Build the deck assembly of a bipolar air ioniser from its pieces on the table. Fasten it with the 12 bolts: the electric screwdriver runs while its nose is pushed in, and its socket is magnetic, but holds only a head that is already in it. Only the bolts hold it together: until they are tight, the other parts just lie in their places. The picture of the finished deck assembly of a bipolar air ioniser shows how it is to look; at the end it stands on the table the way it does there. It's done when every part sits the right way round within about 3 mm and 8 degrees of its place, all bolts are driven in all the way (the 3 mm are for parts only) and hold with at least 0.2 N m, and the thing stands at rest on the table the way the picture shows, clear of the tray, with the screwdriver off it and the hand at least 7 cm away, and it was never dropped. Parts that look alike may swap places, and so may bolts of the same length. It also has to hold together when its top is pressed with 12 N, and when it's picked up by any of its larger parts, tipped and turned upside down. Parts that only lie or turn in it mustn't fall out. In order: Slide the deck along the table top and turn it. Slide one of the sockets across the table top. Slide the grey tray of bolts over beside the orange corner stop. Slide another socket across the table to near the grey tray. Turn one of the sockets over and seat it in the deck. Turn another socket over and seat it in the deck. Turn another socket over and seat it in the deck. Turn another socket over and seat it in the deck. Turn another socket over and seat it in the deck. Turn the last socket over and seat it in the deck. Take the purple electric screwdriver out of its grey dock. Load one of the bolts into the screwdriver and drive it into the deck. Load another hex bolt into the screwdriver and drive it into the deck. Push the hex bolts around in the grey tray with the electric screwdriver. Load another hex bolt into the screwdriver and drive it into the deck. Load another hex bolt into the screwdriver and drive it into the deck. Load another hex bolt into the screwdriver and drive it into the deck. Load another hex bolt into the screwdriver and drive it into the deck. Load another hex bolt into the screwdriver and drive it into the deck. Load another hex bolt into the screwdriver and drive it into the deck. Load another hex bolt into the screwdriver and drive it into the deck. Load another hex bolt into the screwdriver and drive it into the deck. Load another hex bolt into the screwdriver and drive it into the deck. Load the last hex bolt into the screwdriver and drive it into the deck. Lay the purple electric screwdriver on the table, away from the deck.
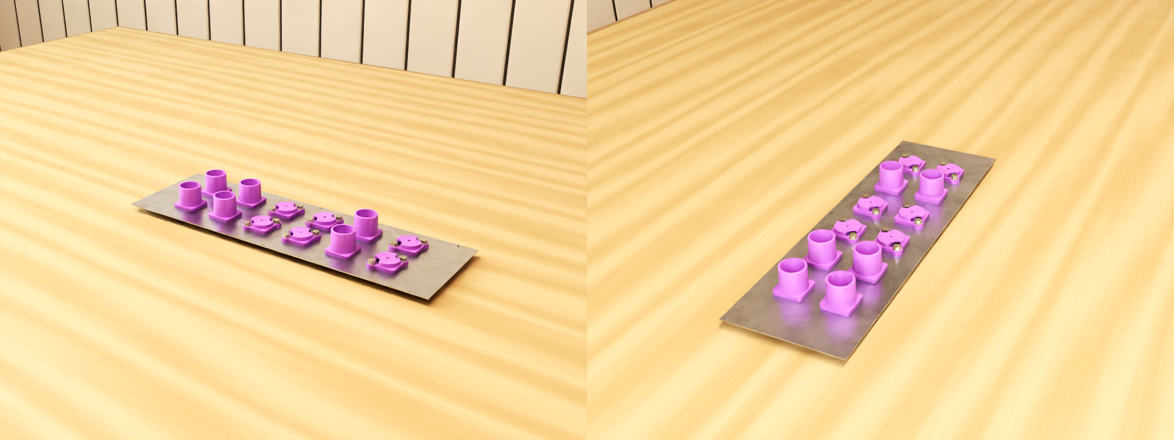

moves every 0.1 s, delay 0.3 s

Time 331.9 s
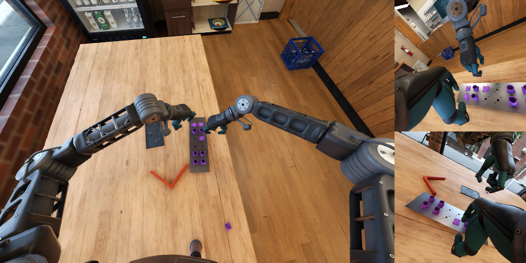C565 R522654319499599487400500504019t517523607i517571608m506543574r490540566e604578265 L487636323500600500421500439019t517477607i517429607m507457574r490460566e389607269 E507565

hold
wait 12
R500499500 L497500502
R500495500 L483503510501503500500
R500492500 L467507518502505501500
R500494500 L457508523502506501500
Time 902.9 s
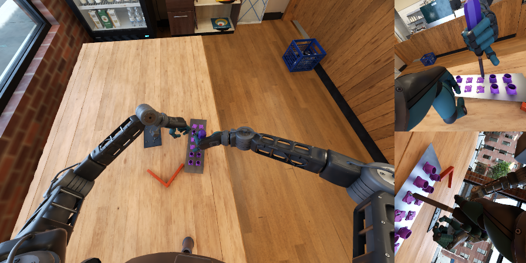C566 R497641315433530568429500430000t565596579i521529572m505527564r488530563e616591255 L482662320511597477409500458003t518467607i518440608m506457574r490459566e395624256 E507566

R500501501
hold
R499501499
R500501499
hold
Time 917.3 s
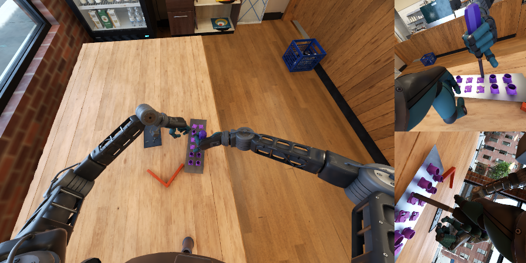C566 R498644315433530568429500430000t565595579i521530572m505527564r488530563e615592255 L482662320511597477409500458003t518467607i518440608m506457574r490459566e395624256 E507566

hold
R500504499
hold
R500505500
hold
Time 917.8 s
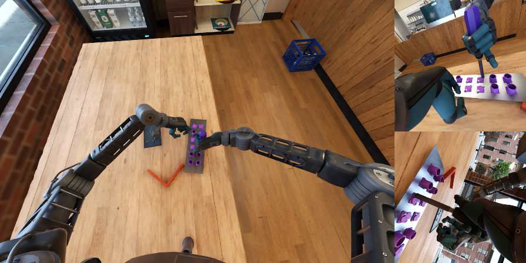C566 R498644315433531568429500430000t565596579i521530572m505527564r488529563e615592255 L482662320511597477409500458003t518467607i518440608m506457574r490459566e395624256 E507566

hold
hold
hold
hold
hold
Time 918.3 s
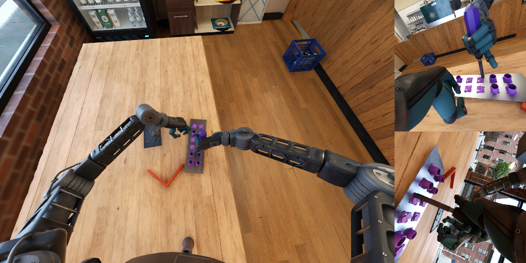C566 R498645315433531567429499430000t565596579i521530572m505527564r488529563e615592255 L482662320511597477409500458003t518467607i518440608m506457574r490459566e395624256 E507566

hold
R499504499
hold
hold
hold
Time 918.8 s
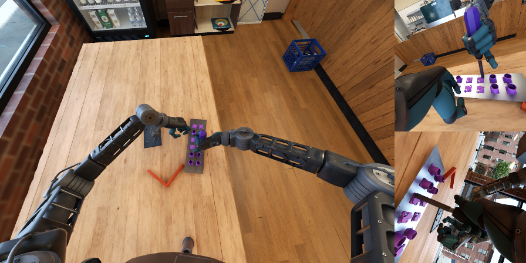C566 R498645315433531568429499430000t565596579i521530572m505527564r488529563e615592255 L482662320511597477409500458003t518467607i518440608m506457574r490459566e395624256 E507566

hold
hold
R499504499
hold
R500504499
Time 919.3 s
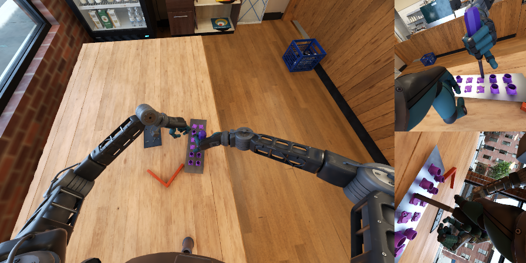C566 R498645315433531568429500430000t565596579i521530572m505527564r488530563e615592255 L482662320511597477409500458003t518467607i518440608m506457574r490459566e395624256 E507566

R500504500
hold
R499504500
hold
hold
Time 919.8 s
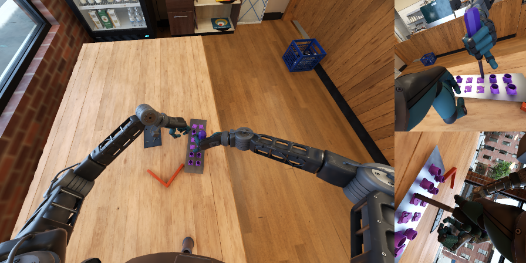C566 R498645315433531567429500430000t565596579i521530572m505527564r488530563e615592255 L482662320511597477409500458003t518467607i518440608m506457574r490459566e395624256 E507566

hold
hold
hold
hold
hold
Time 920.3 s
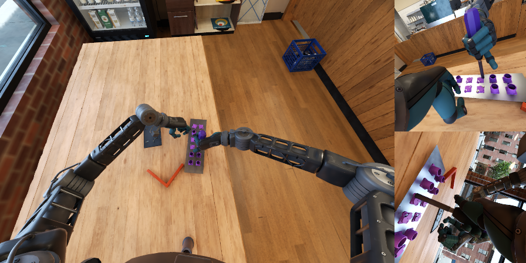C566 R498645315433531567429500430000t565596579i521530572m505527564r488530563e614592255 L482662320511597477409500458003t518467607i518440608m506457574r490459566e395624256 E507566

hold
R500504500
hold
R500502500
R500500499
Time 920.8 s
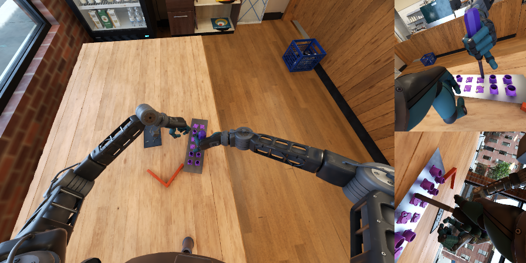C566 R498645315433531567429500429000t566595579i521530572m505527564r488530564e614592255 L482662320511597477409500458003t518467607i518440608m506457574r490459566e395624256 E507566

R501499499
R501499499
hold
R500501500
hold
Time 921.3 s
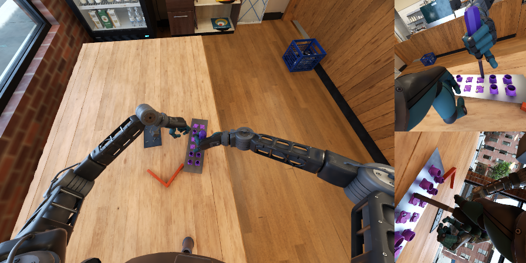C566 R498644315433531568429500430000t566595579i521530572m505527564r488530564e615592255 L482662320511597477409500458003t518467607i518440608m506457574r490459566e395624256 E507566

hold
hold
hold
hold
hold
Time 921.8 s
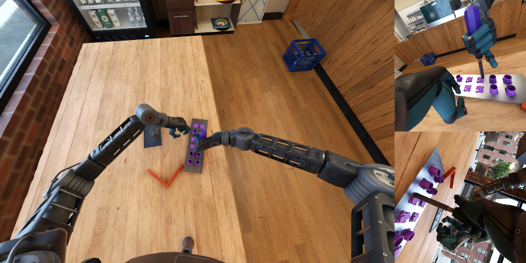C566 R496642309433530568429500430000t566595579i521530572m505527564r488530564e613590248 L480660314511597477409500458003t518467607i518440608m506457574r490459566e393622251 E507566

hold
hold
hold
hold
hold
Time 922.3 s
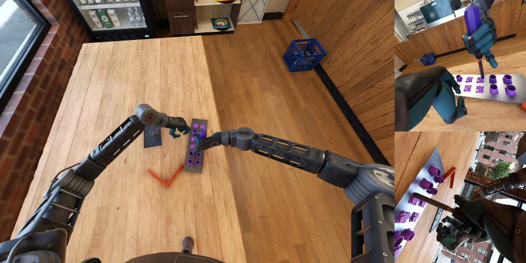C566 R496642309433530568429500430000t566595579i521530572m505527564r488530564e613590248 L480660314511597477409500458003t518467607i518440608m506457574r490459566e393622251 E507566

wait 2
L498500500499498500500
R500501499 L488499502498491498500
R500500499 L476499505496483496500
L469500505495479494500
R500500500 L469499505495478494500
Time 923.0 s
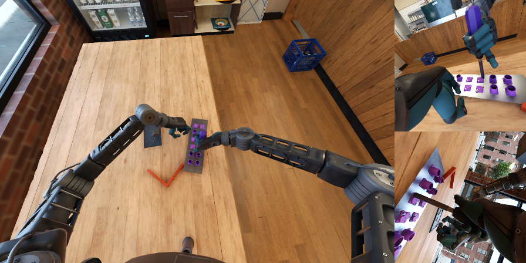C566 R498644315433530568429500430000t566595579i521530572m505527564r488530564e615592255 L480661321513596476412501453003t518467607i518440608m506457574r490459566e393624255 E507566

R500500505496500501500 L470499506495478495500
R500501511490500501500 L471499507496478495500
R500503515487500501500 L470499507496477495500
R501504516485500502500e488492514 L470499506496477497500
R502504516484500502500 L470500505496477499500
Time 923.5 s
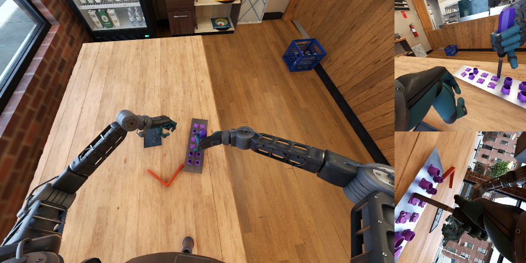C566 R496643311433534566429494430000t566595579i521530572m505527564r488530564e612589250 L462659318533592477438503421003t518467607i518440608m506457574r490459566e380620237 E507566

R502504516484500501500 L471501506497477500500
R501503513487500501500 L472502506498478503500
R502501509491500501500 L473504506499478507500
R504497504 L475506506499479509500
R504491501 L477508506499479511500
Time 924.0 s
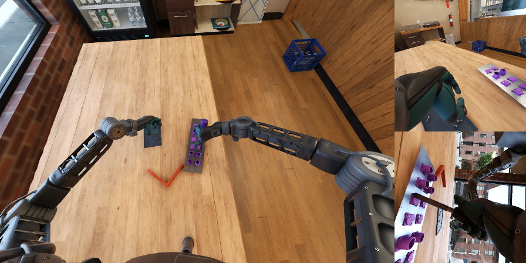C566 R497646319431548554430474434000t566595579i521530572m505527564r488530563e605587257 L447659321542590488477498403003t518467607i518440608m506457574r490459566e372616226 E507566

R502483499504501499500 L478510506499479512500
R500477498509500498500 L477511506499479512500
R499476493512500498500 L477514505499480512500
R497478487513500498500 L478515506499480512500
R497481482514500498500 L479515505499481511500
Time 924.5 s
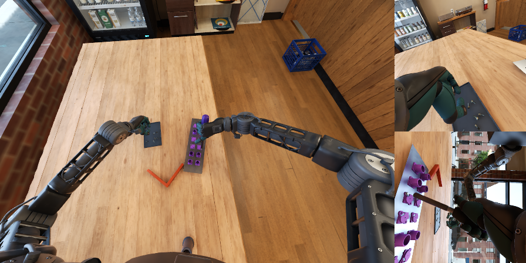C566 R498639319432547556429476434000t566595579i521530572m505527564r488530563e607583256 L432664325526597500517496402003t518467607i518440608m506457574r490459566e375619224 E507566

R497482481514499498500 L482513504499484510500
R496485482513499499500 L489508502499491506500
R496488485511500499500
R498493491506500499500
hold
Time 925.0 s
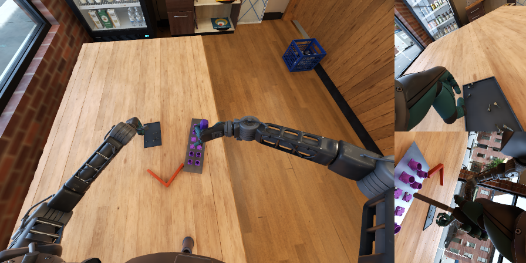C566 R496628310433532567429498430000t566595579i521530572m505527564r488530563e615580250 L422670327508600504546500411003t518467607i518440608m506457574r490459566e381625225 E507566

hold
hold
hold
hold
hold
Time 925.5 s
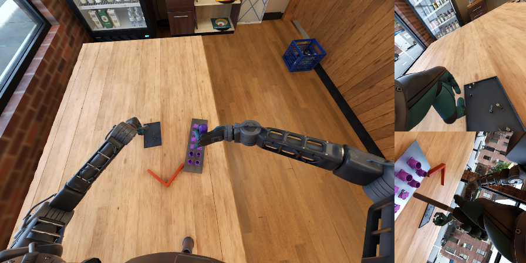C566 R496627309433529568429500429000t566595579i521530572m505527564r488530563e616580249 L422670327508600504546500411003t518467607i518440608m506457574r490459566e381625225 E507566

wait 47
L501500501
L502501502
L503502502
L504503502
L504503502500499500500
L504503503
L503503503
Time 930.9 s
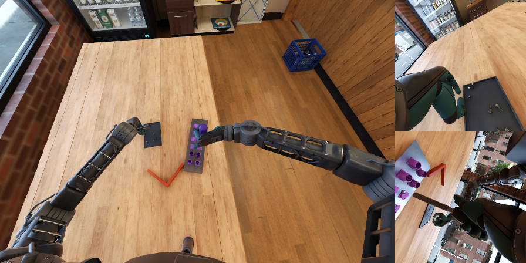C566 R496627309433529568429500429000t566595579i521530572m505527564r488530563e616580249 L423671328508600504546500411003t518467607i518440608m506457574r490459566e382626226 E507566

L503502503
L503503502
L503504501
L503505501500499500500
L502505500
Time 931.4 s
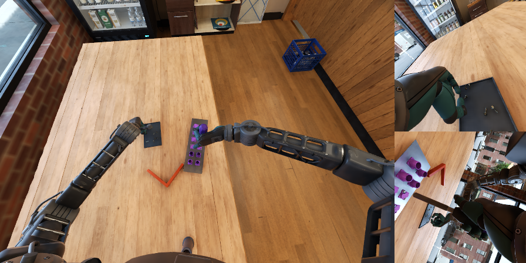C566 R496627309433529568429500429000t566595579i521530572m505527564r488530563e616580249 L424672329508600504547500412003t518467607i518440608m506457574r490459566e384627227 E507566

L501504500
L500503500
L500502500
L500502500
hold
